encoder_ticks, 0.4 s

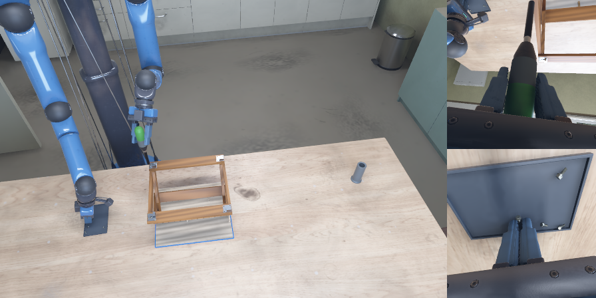R joints 1 13 54 -15 -70 108, 467 -278 778, -6 -25 -97, 97 -23 0, 6. L joints -19 0 127 14 -89 -17, 486 22 1124, 49 -42 -76, 65 76 0, 38. Torso joints 832. Base. Camera 1428 -93 2051, -60 29 -74, 46 89 -3
2062,2201,2659,1876,1248,3271,6,1835,2047,3493,2204,1040,1854,38,832,0,0,2048

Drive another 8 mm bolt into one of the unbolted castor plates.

2062,2203,2653,1875,1250,3274,0,1834,2047,3494,2203,1039,1855,29,832,0,0,2048
